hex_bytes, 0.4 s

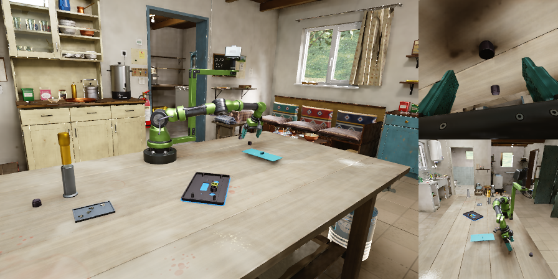R 280 376 1566, -13 91 40, -95 0 -31, 94. Camera 438, 1 25 97, 100 -3 0

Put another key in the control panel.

8B881895080080080000D
